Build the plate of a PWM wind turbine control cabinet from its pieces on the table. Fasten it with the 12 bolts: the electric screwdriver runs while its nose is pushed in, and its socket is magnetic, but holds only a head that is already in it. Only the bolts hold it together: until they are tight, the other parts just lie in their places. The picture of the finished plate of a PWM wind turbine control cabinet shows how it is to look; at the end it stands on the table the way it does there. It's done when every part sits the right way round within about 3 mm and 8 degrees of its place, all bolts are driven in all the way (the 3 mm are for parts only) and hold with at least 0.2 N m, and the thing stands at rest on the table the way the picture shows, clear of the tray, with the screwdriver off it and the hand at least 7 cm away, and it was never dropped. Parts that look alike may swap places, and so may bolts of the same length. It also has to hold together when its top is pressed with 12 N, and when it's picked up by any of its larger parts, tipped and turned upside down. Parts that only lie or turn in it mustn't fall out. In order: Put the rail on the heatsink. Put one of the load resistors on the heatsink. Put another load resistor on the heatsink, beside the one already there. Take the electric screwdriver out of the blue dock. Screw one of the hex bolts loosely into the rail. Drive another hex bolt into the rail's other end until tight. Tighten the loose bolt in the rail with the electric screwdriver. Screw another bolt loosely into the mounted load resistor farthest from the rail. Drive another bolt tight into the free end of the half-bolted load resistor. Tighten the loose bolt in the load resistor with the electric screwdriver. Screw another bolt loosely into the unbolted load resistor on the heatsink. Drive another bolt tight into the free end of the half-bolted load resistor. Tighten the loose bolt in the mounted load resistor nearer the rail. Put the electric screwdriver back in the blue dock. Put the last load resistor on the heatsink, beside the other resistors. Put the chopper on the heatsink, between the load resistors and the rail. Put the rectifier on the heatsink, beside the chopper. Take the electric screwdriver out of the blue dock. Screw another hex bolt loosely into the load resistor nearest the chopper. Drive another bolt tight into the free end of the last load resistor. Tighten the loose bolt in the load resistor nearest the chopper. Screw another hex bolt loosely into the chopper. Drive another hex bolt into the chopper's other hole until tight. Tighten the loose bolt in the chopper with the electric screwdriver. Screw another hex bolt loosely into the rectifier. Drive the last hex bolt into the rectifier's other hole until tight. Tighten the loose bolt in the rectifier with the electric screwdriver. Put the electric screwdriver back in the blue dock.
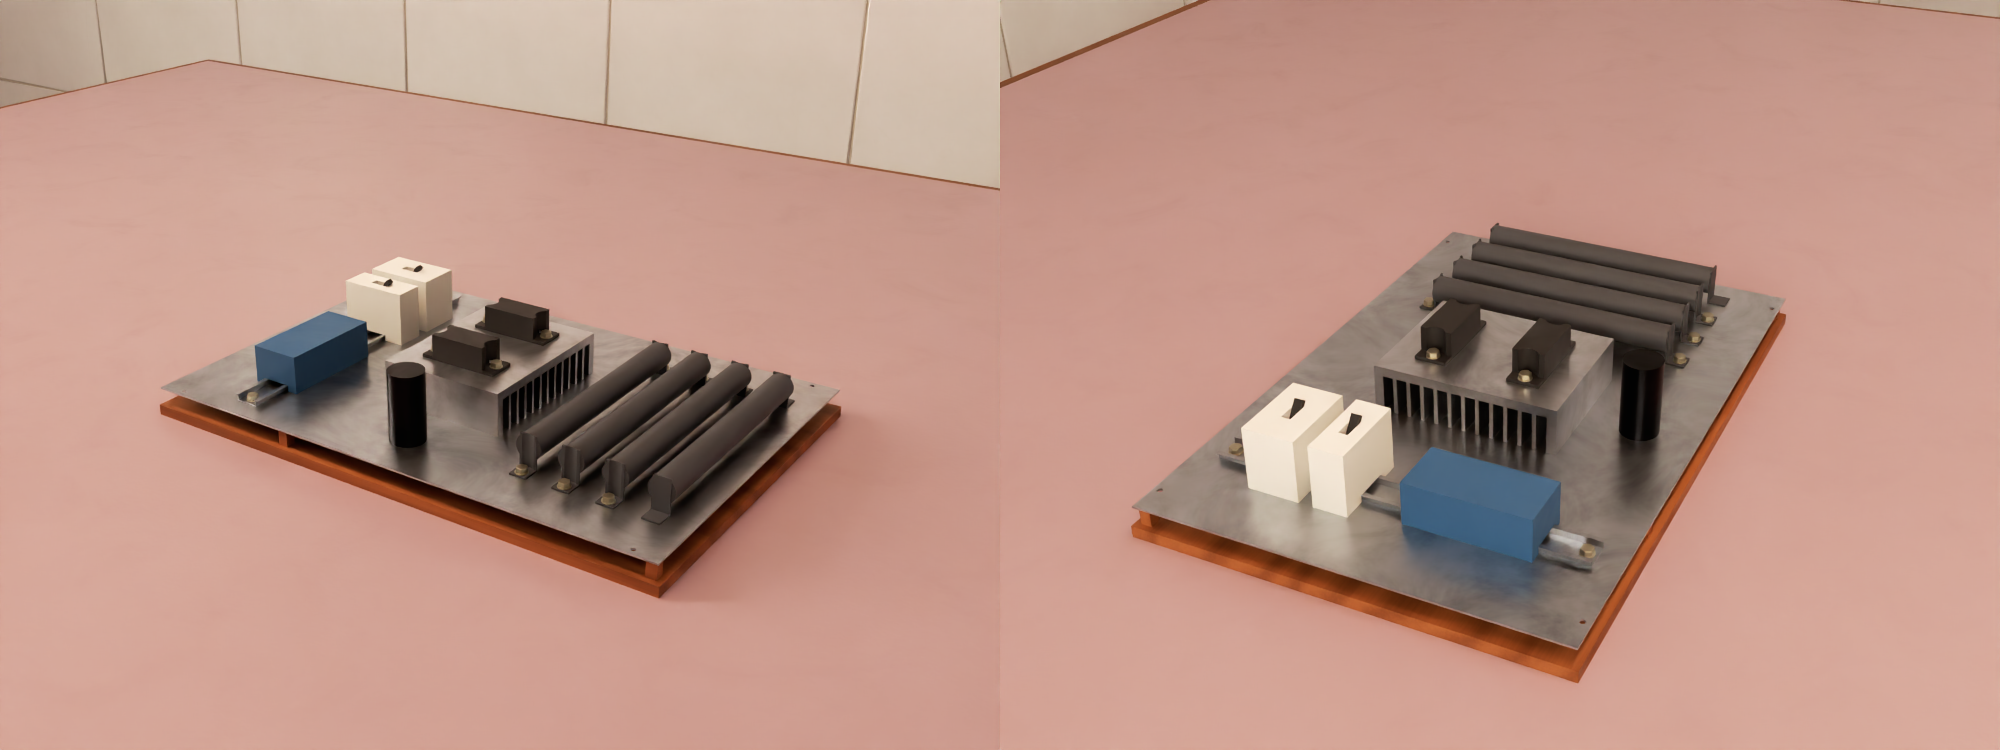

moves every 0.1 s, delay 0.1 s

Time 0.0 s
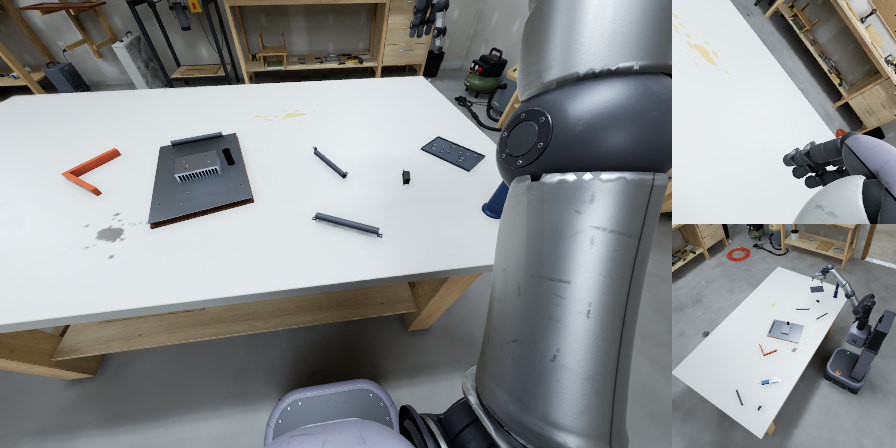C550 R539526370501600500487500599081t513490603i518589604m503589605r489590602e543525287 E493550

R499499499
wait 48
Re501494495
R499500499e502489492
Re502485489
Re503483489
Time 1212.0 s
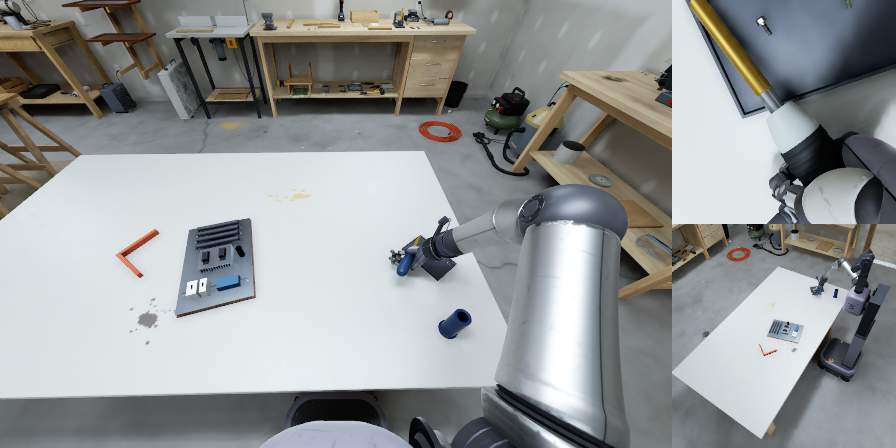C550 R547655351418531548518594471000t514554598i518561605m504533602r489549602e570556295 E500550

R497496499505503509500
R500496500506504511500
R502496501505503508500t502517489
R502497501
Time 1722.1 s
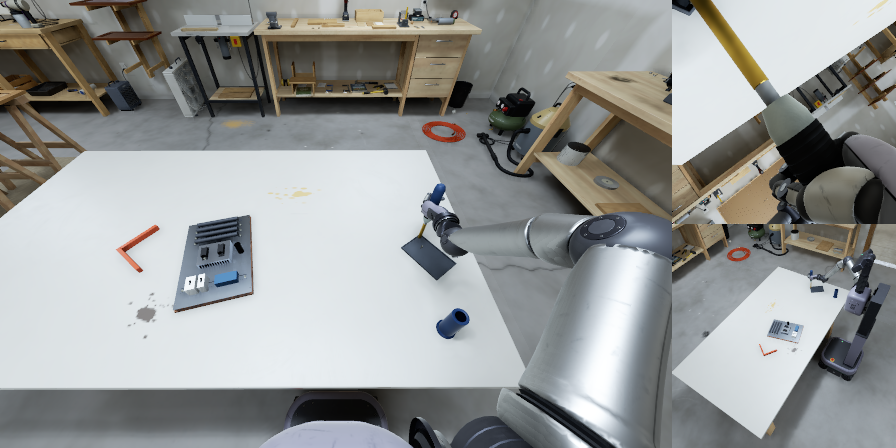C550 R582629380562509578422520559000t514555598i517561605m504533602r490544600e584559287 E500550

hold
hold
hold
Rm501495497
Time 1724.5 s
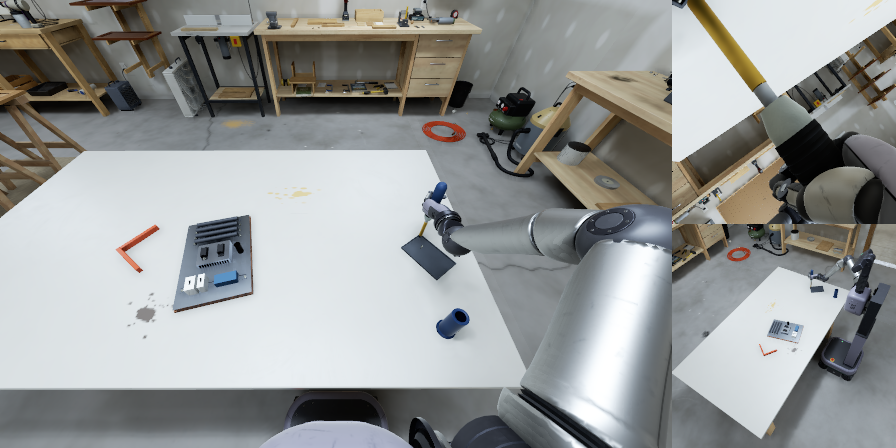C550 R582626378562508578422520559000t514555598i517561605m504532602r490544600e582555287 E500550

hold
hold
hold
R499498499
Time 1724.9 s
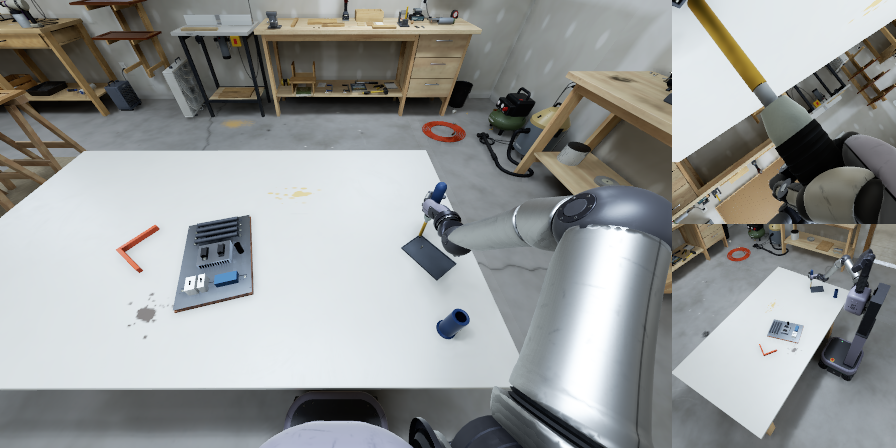C550 R582626378562508578422520559000t514555598i517561605m504532602r490544600e576553290 E500550

hold
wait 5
R498498497499498500500
R496499495498495499500
R494501493496490498500
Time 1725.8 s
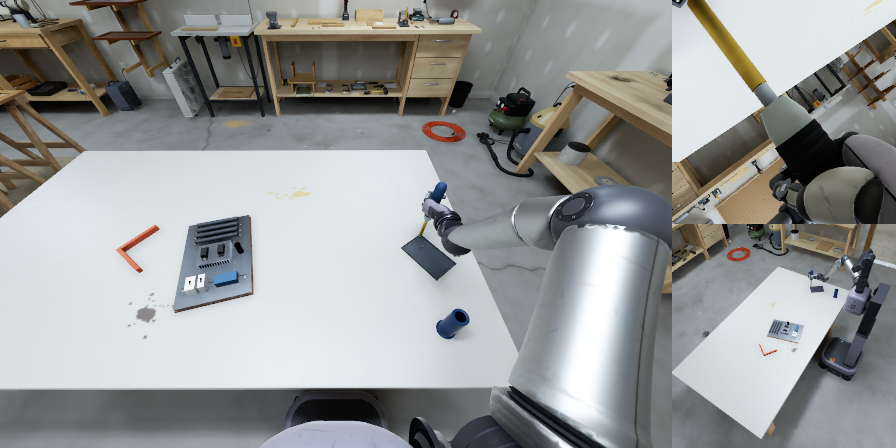C550 R582626378561508578422521559000t514555598i517561605m504532602r490544600e576552291 E500550

R492502491494486496500
R491503488492482495500
R490503486491479494500
R489503485490478494500
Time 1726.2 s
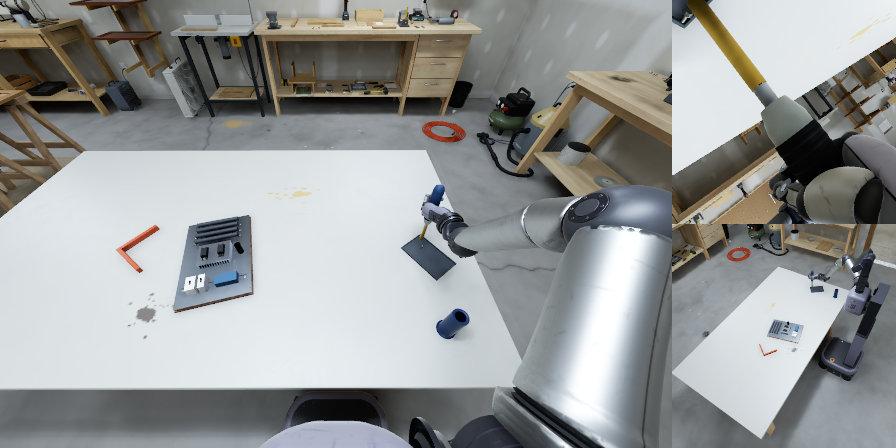C550 R579627376551511585416526547000t514555598i517561605m504532602r490544600e578551289 E500550

R489504485490478494500
R488503486490477494500
R489503486490477493500
R489503487490477493500
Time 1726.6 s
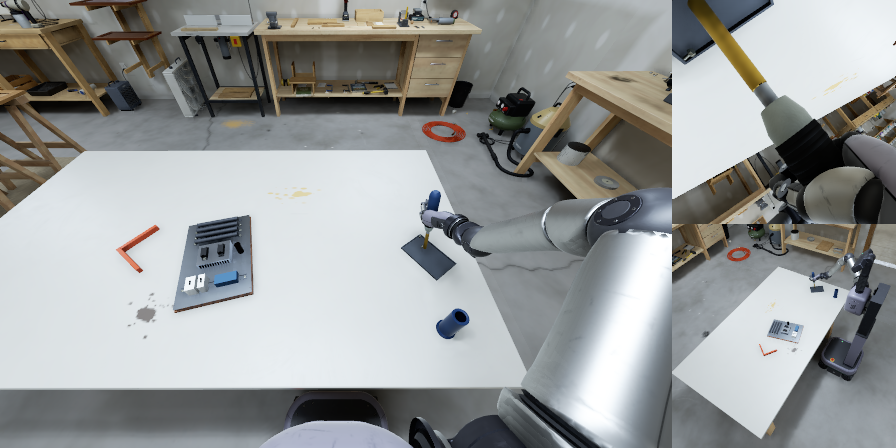C550 R575629372530517594409536522000t514555598i517561605m504532602r490544600e581549285 E500550

R489503488490477493500
R489503488490477493500
R488503488491477492500
R487504487492478491500
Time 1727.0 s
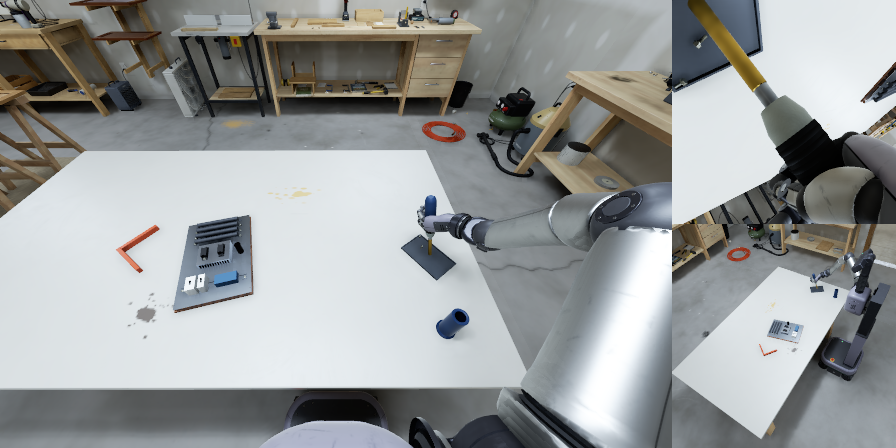C550 R571631369507526596410544495000t514555598i517561605m504532602r490544600e579547286 E500550

R487504487493478490500
R488504487495478490500
R488504487496477489500
R488504487497477489500
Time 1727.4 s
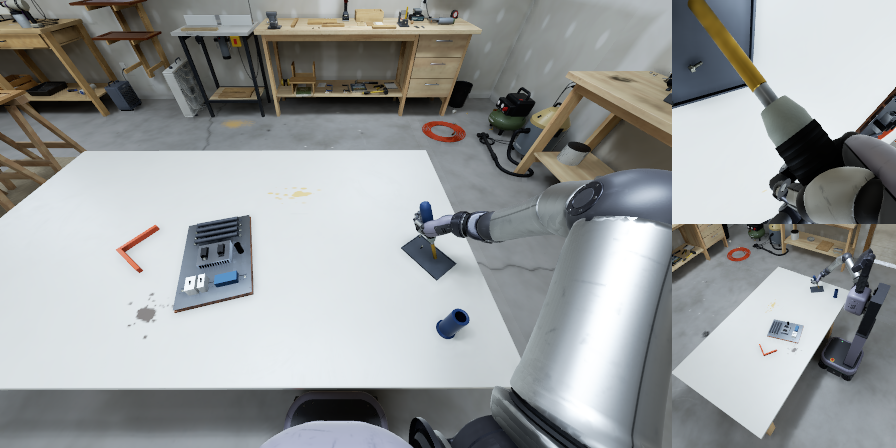C550 R567632365487533593420551470000t514555598i517561605m504532602r490544600e573546289 E500550

R488503488498477488500
R487503488498477488500
R487502489498477488500
R487503488497477489500
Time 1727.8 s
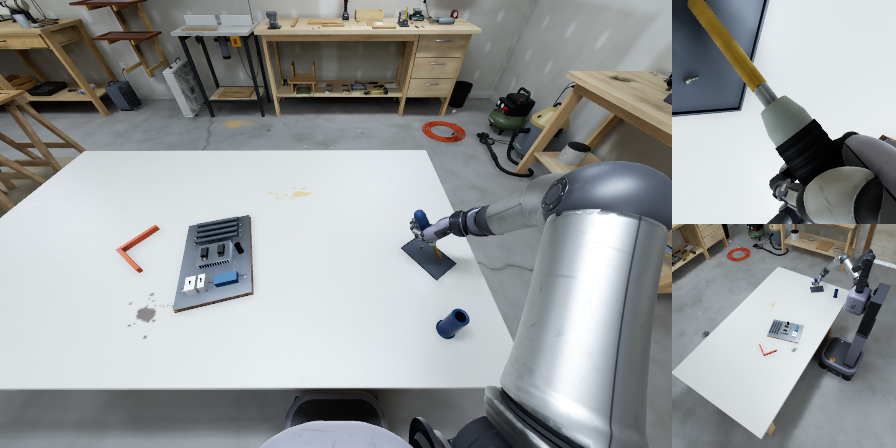C550 R563634361468538587437560450000t514555598i517561605m504532602r490544600e568546292 E500550

R488503488497477489500
R488503489498478488500m500497498
R488503489499478488500
R487503489500478488500e484499504
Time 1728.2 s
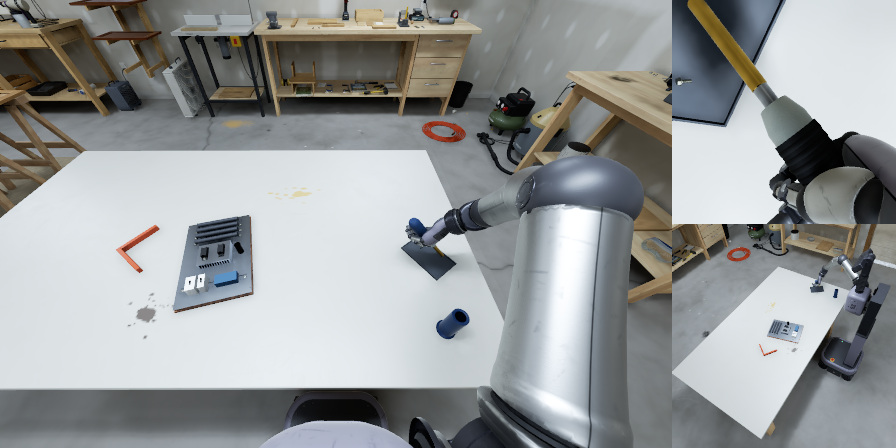C550 R559636357453545576459565436000t514555598i517561605m504532602r490544600e562546294 E500550

R486503488501477489500t502513492m501496498
R486502488503477489500i500494499
R486502488504477490500
R486503488505477490500
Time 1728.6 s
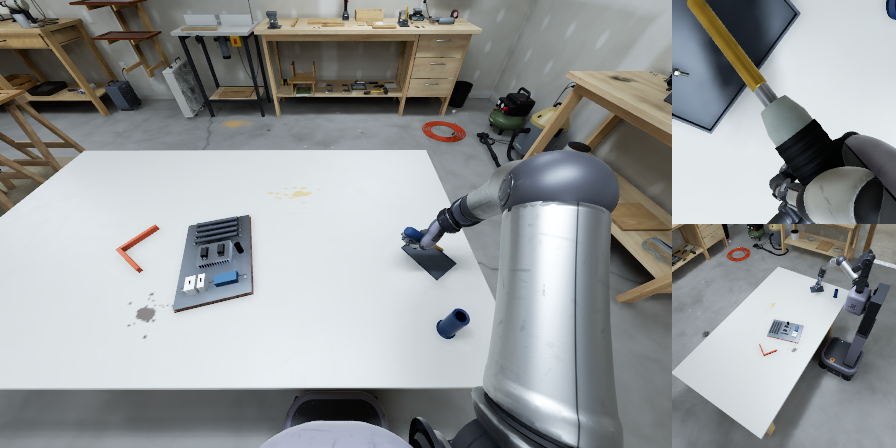C550 R554637354441551563484569429000t514555598i517561605m504532602r490544600e557545295 E500550

R486504488505477490500
R487504489505478489500
R487504489506478489500
R488505489505478490500
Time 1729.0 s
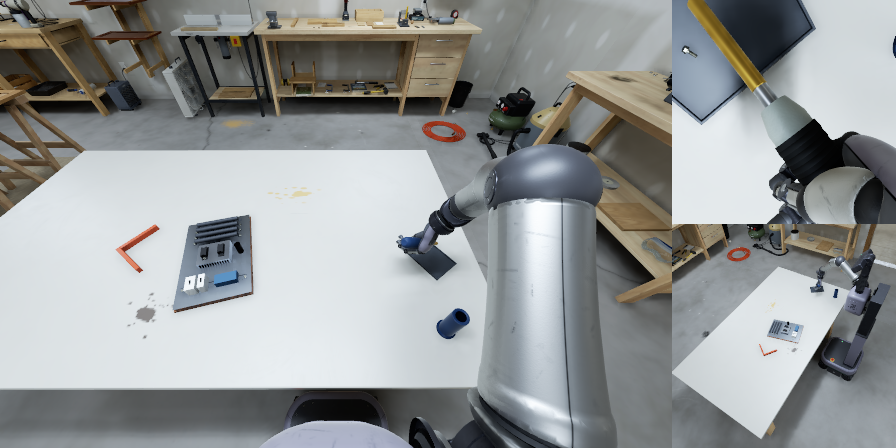C550 R550639350433555550510573433000t514555598i517561605m504532602r490544600e552543296 E500550

R489508491505479490500
R491513493505481492500
R494519495505484493500
R496523497505486494500
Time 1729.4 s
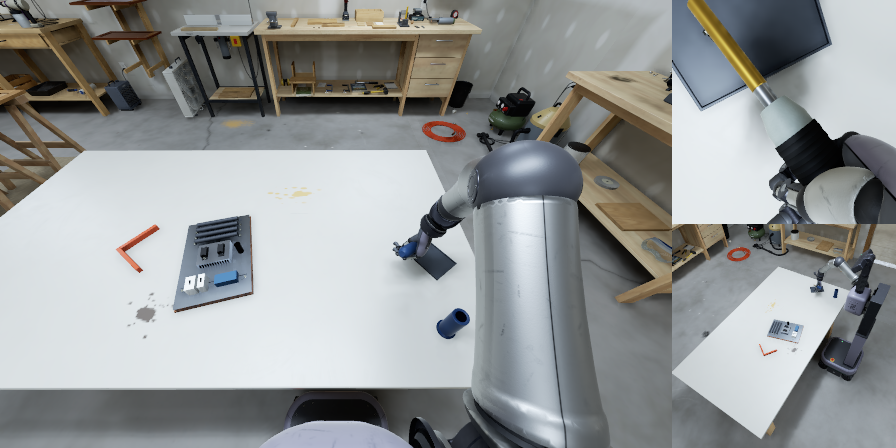C550 R547642347429559537532575442000t514555598i517561605m504532602r490544600e548543296 E500550

R498525498504488495500
R499525499504490496500e495517510
R499521499503492497500
R499516499503494497500
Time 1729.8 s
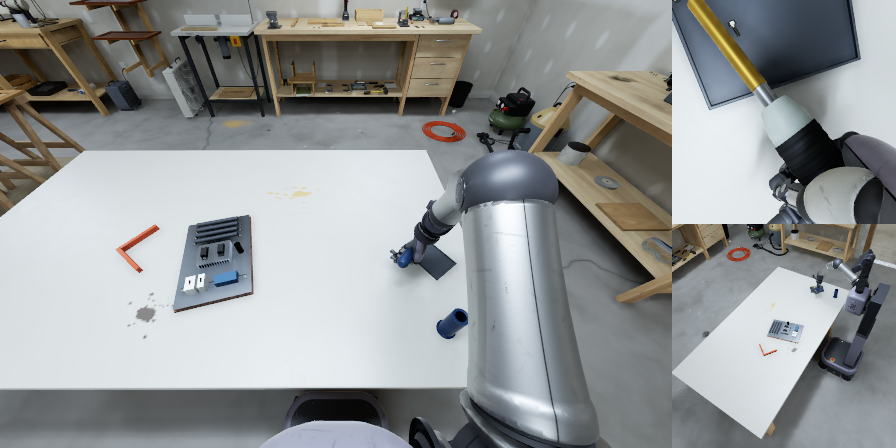C550 R546650346427561530544576451000t514555598i517561605m504532602r490544600e547548299 E500550

R499509499502496498500
R499504499
hold
hold
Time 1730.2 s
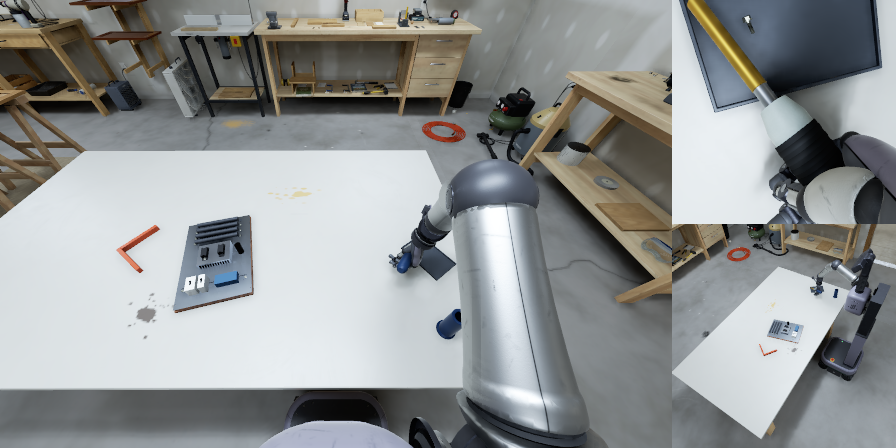C550 R546655346426562527548576456000t514555598i517561605m504532602r490544600e546551300 E500550

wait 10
R500499500
R500500501501500499500
R500501502
R500501503501501498500
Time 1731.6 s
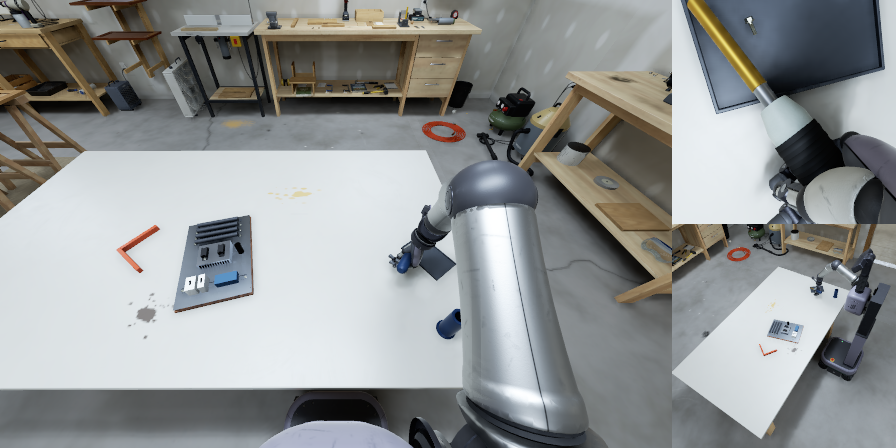C550 R546655347426562527548576456000t514555598i517561605m504532602r490544600e546551300 E500550

R499501502
R499501502
hold
hold
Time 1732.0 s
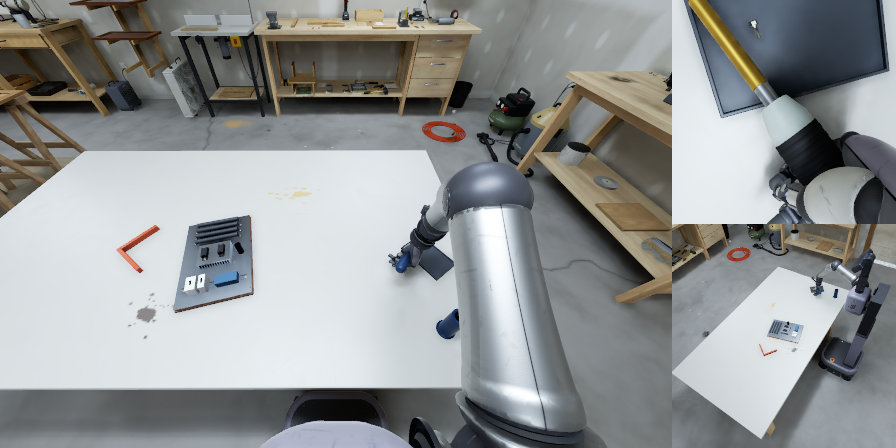C550 R546656348427563528548576456000t514555598i517561605m504532602r490544600e546552301 E500550

hold
R499499499500499500500
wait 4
R500498500
R502498501
R503498502
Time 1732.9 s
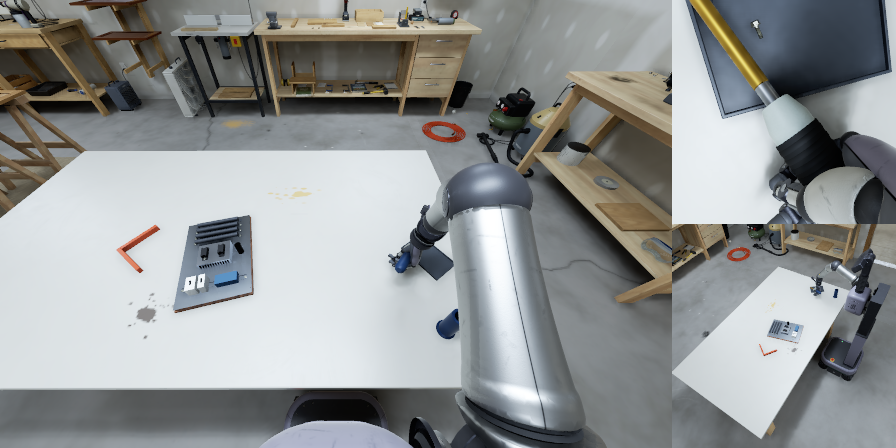C550 R546656348427563528549576457000t514555598i517561605m504532602r490544600e546553301 E500550

R502499501
hold
hold
hold
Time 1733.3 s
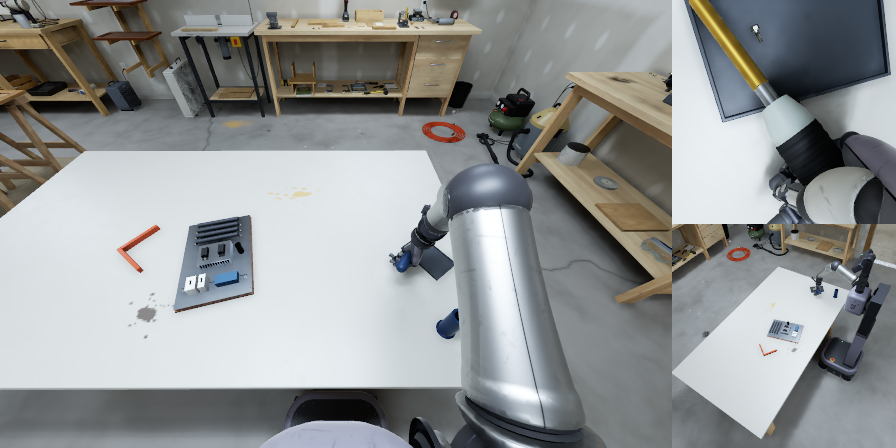C550 R547656349427563528549576456000t514555598i517561605m504532602r490544600e546553301 E500550

hold
hold
hold
R498498500
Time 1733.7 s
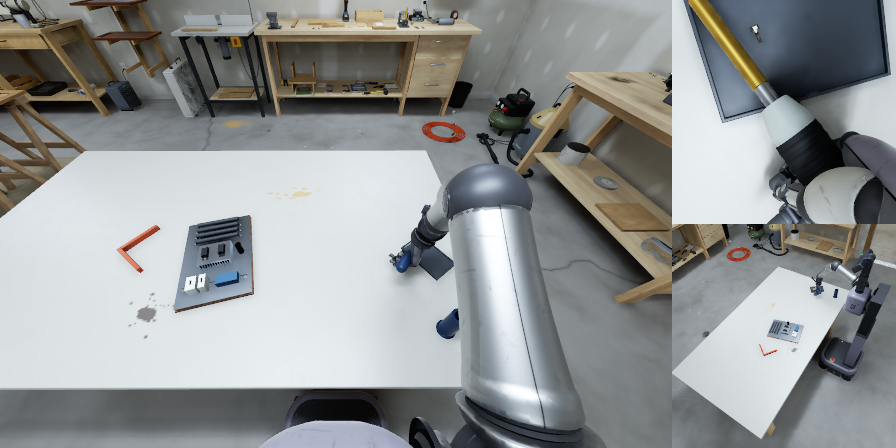C550 R547656348428563528549576456000t514555598i517561605m504532602r490544600e546553301 E500550

R497498499500500501500
R496498499504502505500
R497498500508504509500
R499498501508504509500
R501498501
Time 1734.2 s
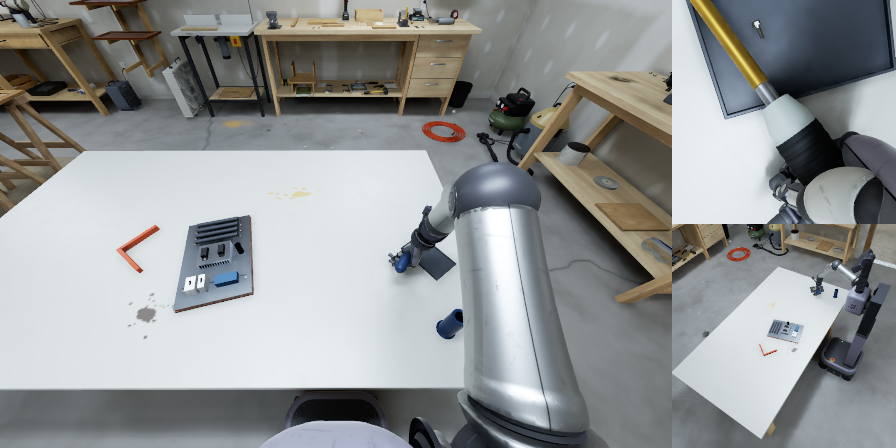C550 R546656348426558532544579458000t514555598i517561605m504532602r490544600e549552300 E500550

R501498501
hold
R500499501
hold
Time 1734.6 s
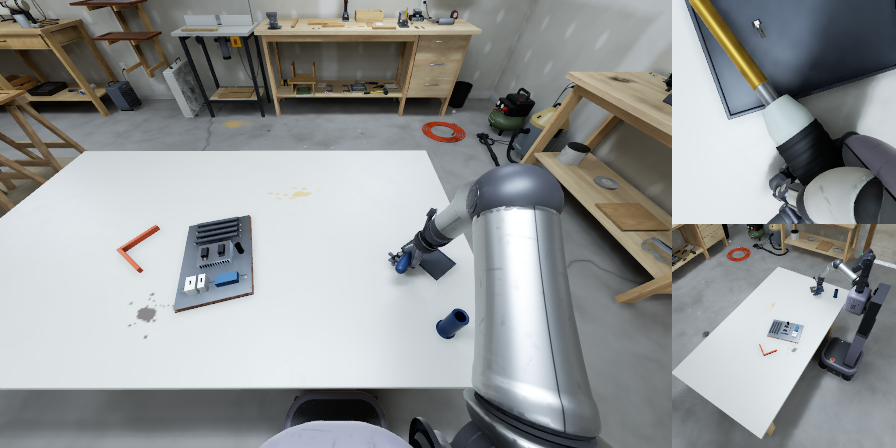C550 R546656349423553537539583461000t514555598i517561605m504532602r490544600e553552300 E500550

hold
hold
hold
R500499500
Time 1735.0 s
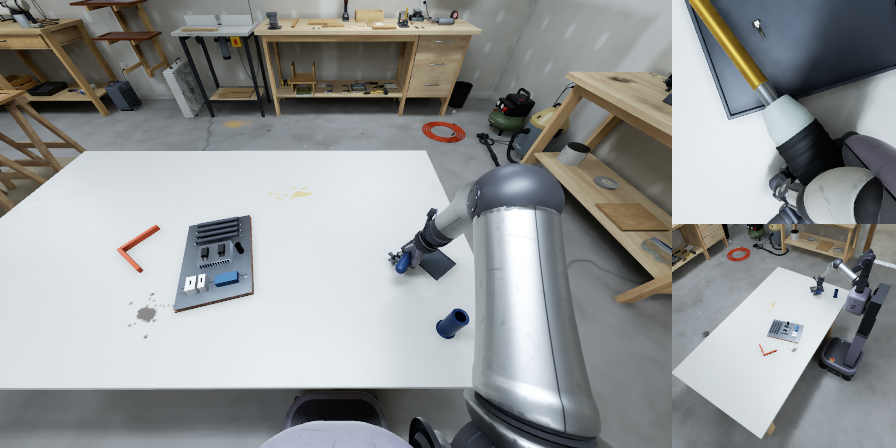C550 R546656349424553537539583461000t514555598i517561605m504532602r490544600e553552300 E500550

R498499499
R497499498501500501500
R497498499505502506500
R498497500508504510500
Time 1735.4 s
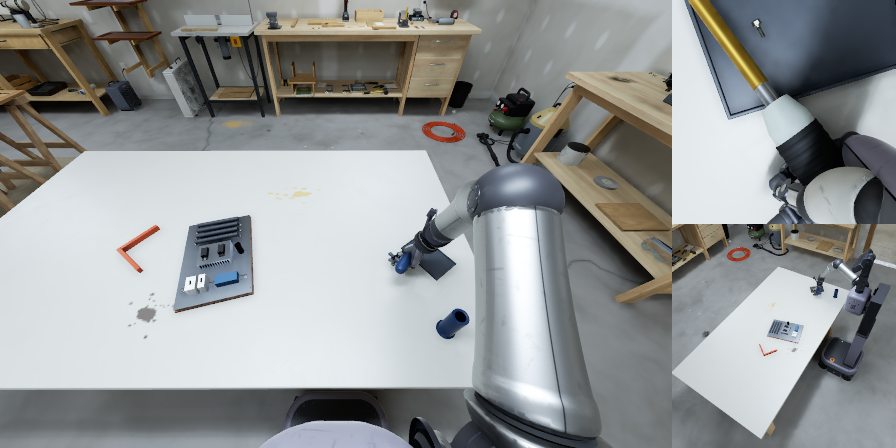C550 R546656349424553537539584461000t514555598i517561605m504532602r490544600e553552300 E500550

R501496501
R502496502504502505500
hold
hold
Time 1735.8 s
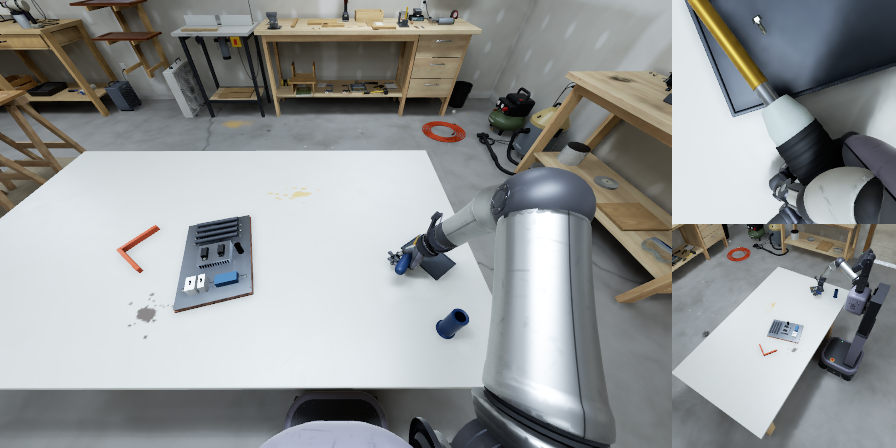C550 R546655349421543543530589466000t514555598i517561605m504532602r490544600e560552298 E500550

hold
hold
hold
hold
hold
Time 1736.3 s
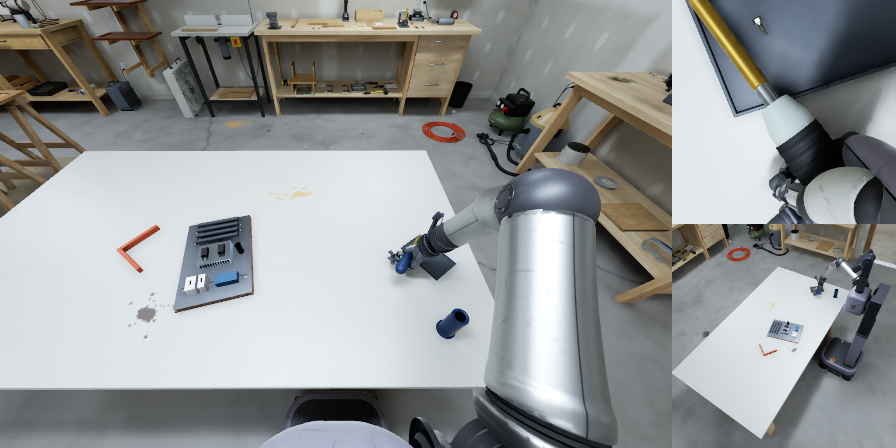C550 R546655350421542544529590466000t514555598i517561605m504532602r490544600e561552298 E500550

R499500500
R498500499
R497499498501501502500
R497497499505503507500t503513492
R498496500507504510500
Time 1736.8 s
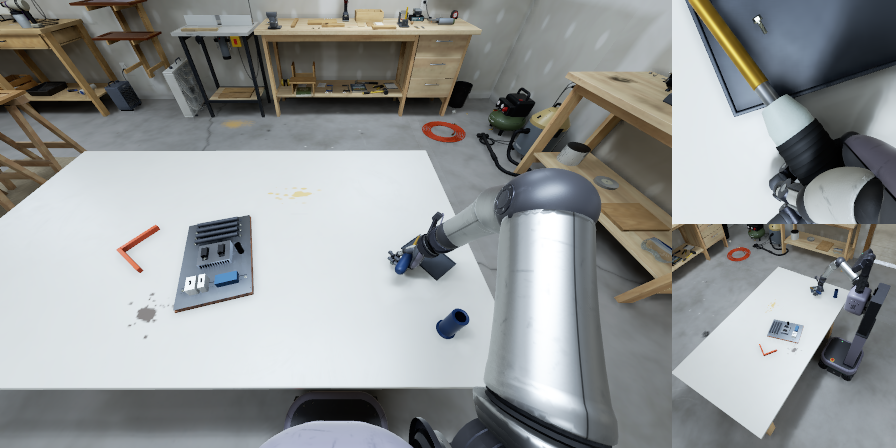C550 R546655350421542544529590466000t514555598i517561605m504532602r490544600e562552297 E500550

R501497501506503508500
R502498501
hold
hold
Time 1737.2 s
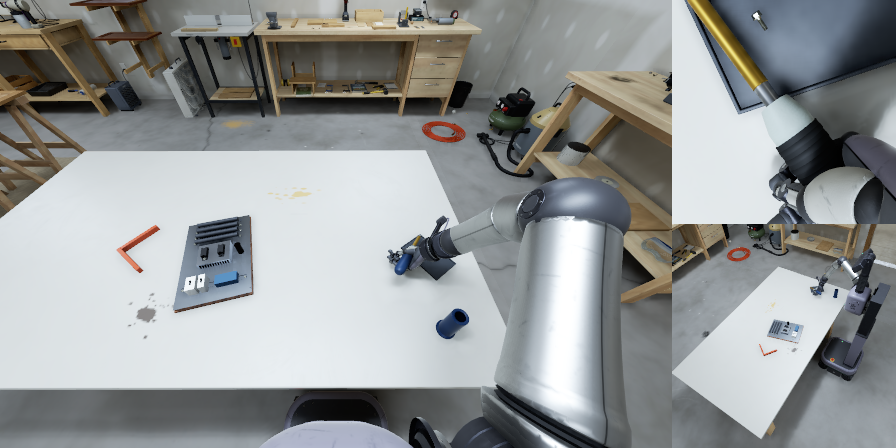C550 R545654350419532550519594471000t514555598i517561605m504532602r490544600e569554295 E500550

hold
hold
hold
hold
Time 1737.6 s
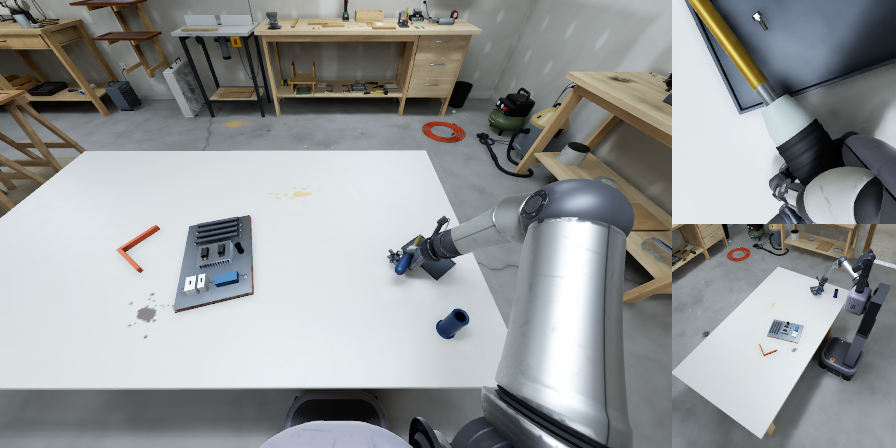C550 R546654350419531550519594472000t514555598i517561605m504532602r490544600e569554295 E500550

hold
R499499499
R498499498500500500500
R498497498503501504500
R498496499507504510500
R501495500507504510500m501496497
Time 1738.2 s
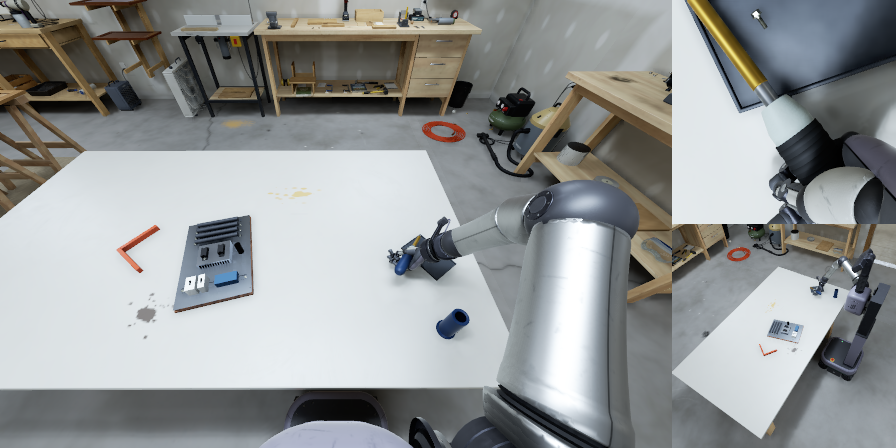C550 R546654350419529551516595473000t514555598i517561605m504532602r490544600e570554294 E500550

R503496501
R503497502
hold
hold
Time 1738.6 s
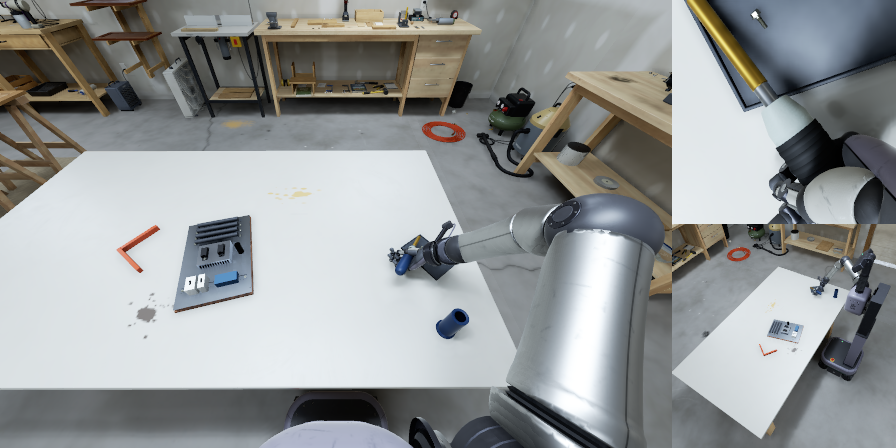C550 R546653351419520555508597478000t514555598i517561605m504532601r490544600e577556292 E500550

Rm500497499
hold
hold
Rm501495497
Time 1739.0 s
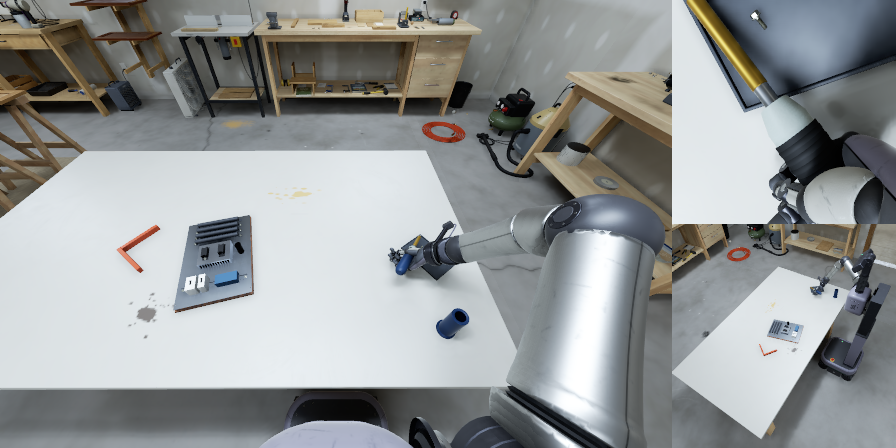C550 R546652351419519556508597478000t514555598i517561605m504532602r490544600e577557292 E500550

hold
R498499499
R497499499501500501500
R497497499504502506500m501496498
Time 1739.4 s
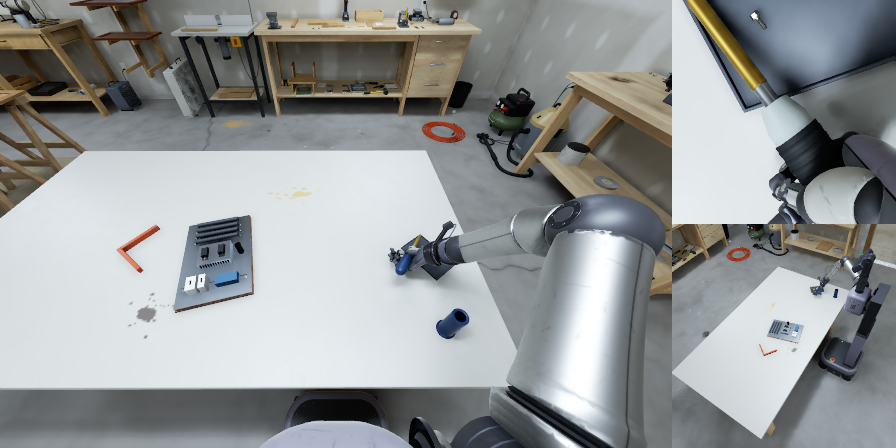C550 R546652351419519556508597478000t514555598i517561605m504532601r490544600e577557292 E500550

R498496500506504510500
R501496501506504510500
R503497501
hold
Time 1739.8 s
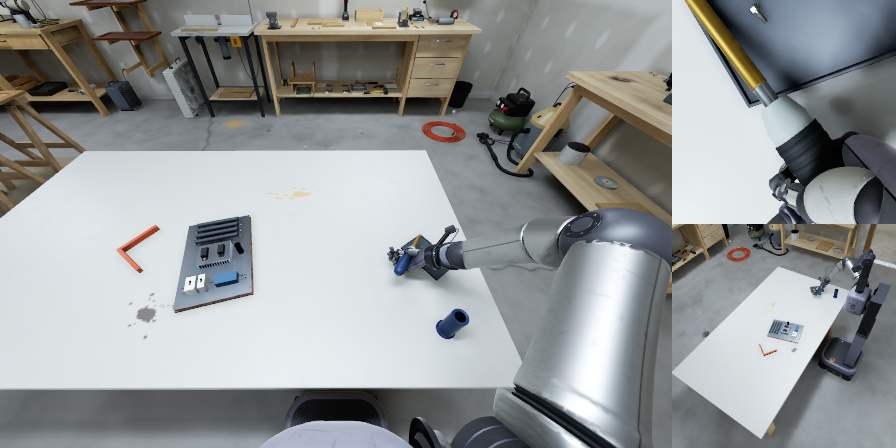C550 R546651351420509560498599483000t514555598i517561605m504532602r490544600e582560289 E500550

hold
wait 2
R500499501
hold
hold
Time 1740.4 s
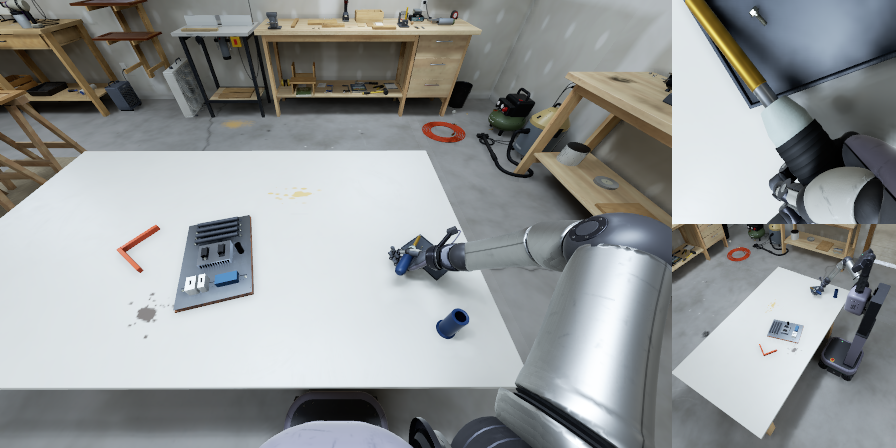C550 R547651351421507560497599484000t514555598i517561605m504532602r490544600e584561288 E500550

hold
R498500499
R497499499501500502500
R497497499505503508500
R499495499506504510500
R502496500505503508500
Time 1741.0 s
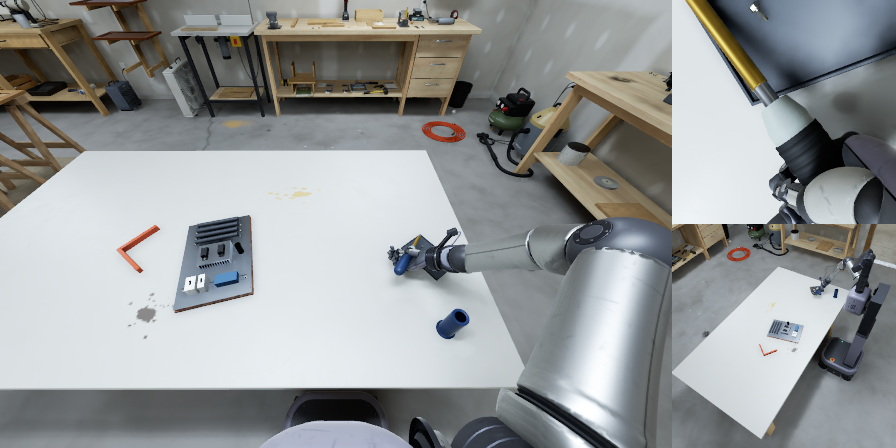C550 R546651351421502562492599487000t514555598i517561605m504532602r490544600e585562287 E500550

R503496500
R502498501501501502500
hold
hold
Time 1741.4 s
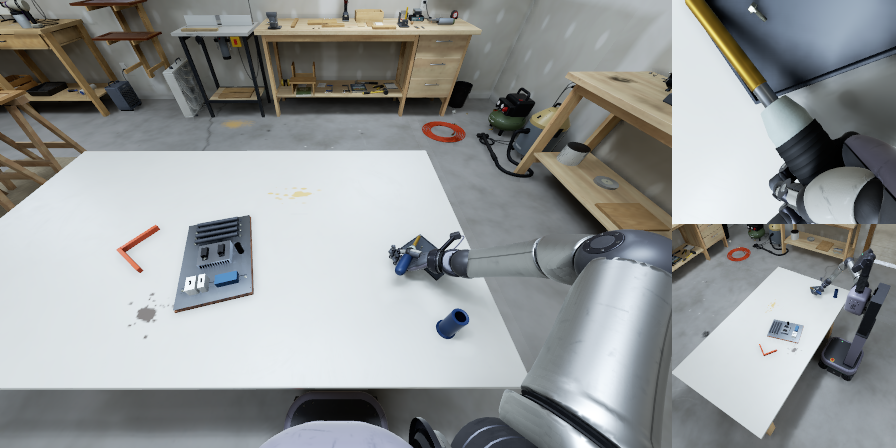C550 R547650351423495564486599491000t514555598i517561605m504532602r490544600e589565285 E500550

R500499500
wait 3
R498499500
R497499499
R497498498502501503500
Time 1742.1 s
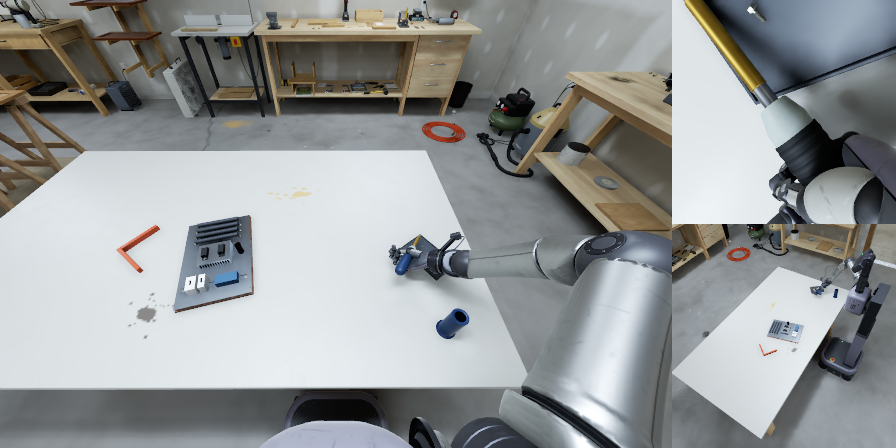C550 R547650351423495564486599491000t514555598i517561605m504532602r490544600e589565285 E500550

R498496498506503509500e515517488
R501496499507504510500
R504496501
R504497502502502504500
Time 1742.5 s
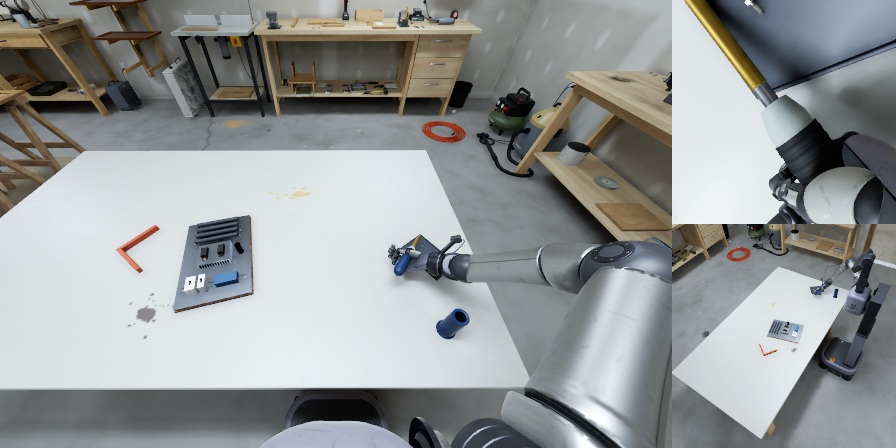C550 R547649351425487565479598496000t514555598i517561605m504532602r490544600e592568282 E500550

hold
hold
hold
hold
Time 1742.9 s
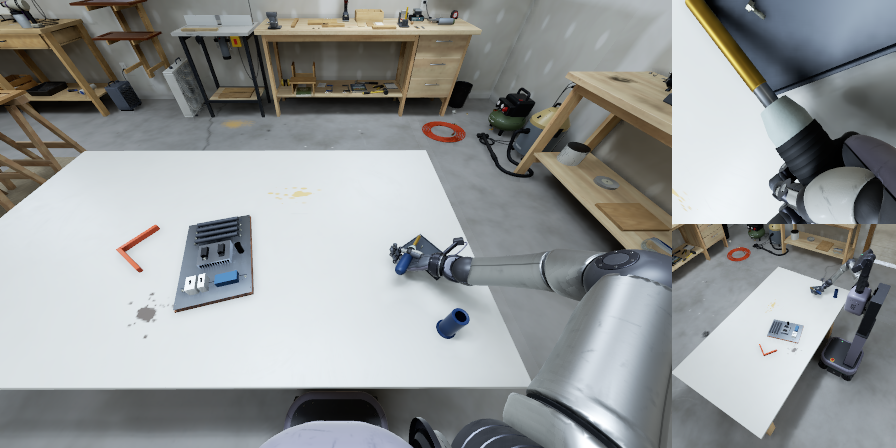C550 R548648352427483566476597499000t514555598i517561605m504532602r490544600e593570282 E500550

hold
hold
hold
R498500499
R497500498
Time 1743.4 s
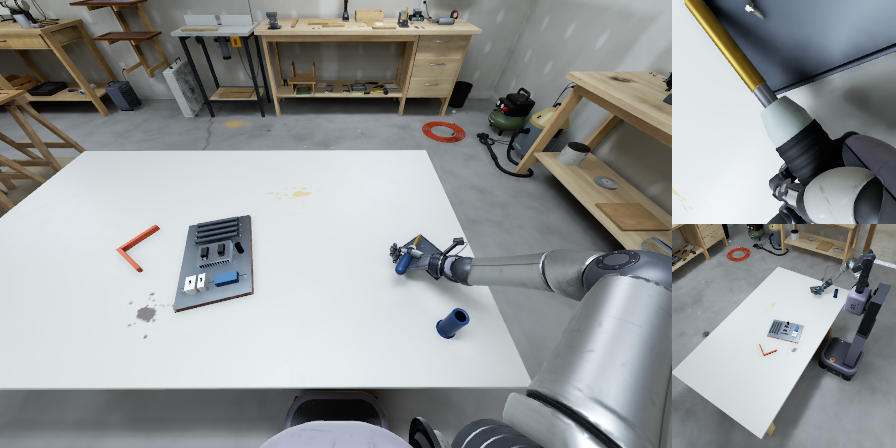C550 R548648352427483567475597499000t514555598i517561605m504532602r490544600e593570281 E500550

R497499497
R497498497500499499500
R497498497498498497500
R498498497496497494500
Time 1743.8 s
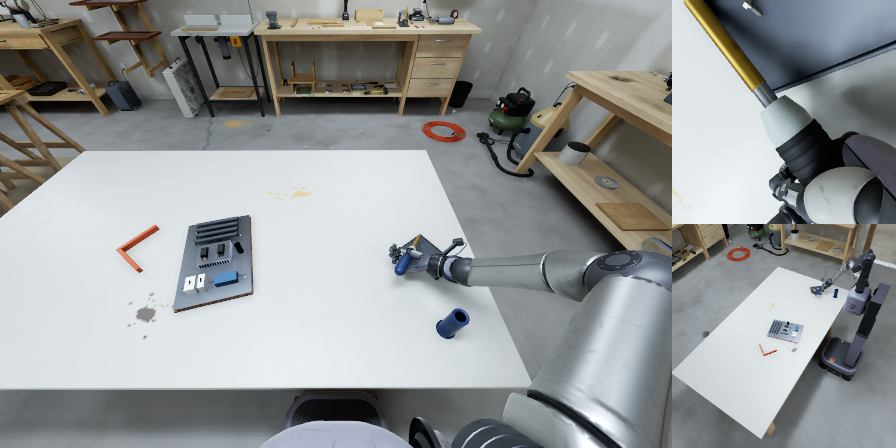C550 R547648351427483566476597499000t514555598i517561605m504532602r490544600e593570281 E500550

R498499498492495490500
R497501498490493486500
R497502499488492483500
R497503499487492482500
